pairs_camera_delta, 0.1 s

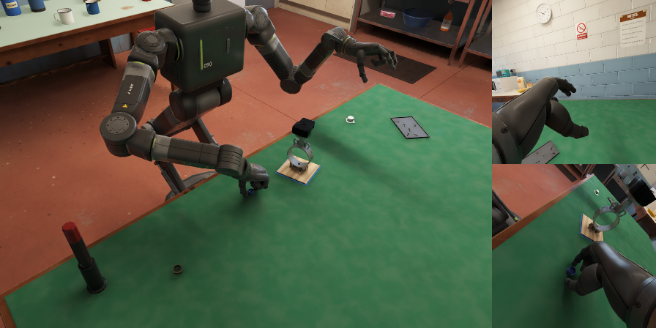R 16 86 1175, -1 77 64, 72 -44 54, 18, tips 15 24 124, 15 70 125, 6 43 74, -10 41 66, -21 39 59. L 444 -308 1225, 28 94 -19, -75 34 56, 80, tips 15 1 124, 24 -94 125, 6 -94 125, -10 -40 66, -21 -39 60. Base. Camera 835, 0 -77 -64

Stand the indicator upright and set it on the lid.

R: position x=+0 y=+0 z=+0 rotation rx=+0.0 ry=+0.0 rz=+0.0 grip=-6 thumb thumb_x=+0 thumb_y=+5 thumb_z=-1 index index_x=+0 index_y=-4 index_z=-1 middle middle_x=+0 middle_y=+0 middle_z=-1 ring ring_x=+0 ring_y=+0 ring_z=-1 little little_x=+0 little_y=+0 little_z=+0 | L: position x=+0 y=+0 z=+0 thumb thumb_x=+0 thumb_y=+0 thumb_z=+0 index index_x=+0 index_y=+0 index_z=+0 middle middle_x=+0 middle_y=+0 middle_z=+0 ring ring_x=+0 ring_y=+0 ring_z=+0 little little_x=+0 little_y=+0 little_z=-1 | base forward=+0 left=+0 turn_left=+0.0
